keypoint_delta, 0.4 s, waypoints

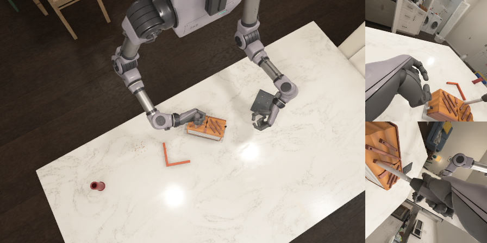R 106 1105 312, 84 22 -49, 49 5 87, 0, tips 63 97 79, 21 35 78, 5 29 63, -10 29 60, -27 40 72. L 334 1155 345, -88 46 -9, -22 -22 95, 1, tips 15 -35 109, 22 -58 110, 5 -44 74, -11 -40 66, -27 -38 59. Base. Camera 1358, 0 96 29, 100 0 0

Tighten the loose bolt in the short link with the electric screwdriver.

R496501498505500508504500509t502498502i500500495m500501496r500501496l500500498 L500500500500501496498499505t500500500i500500500m500500500r500500500l500500500
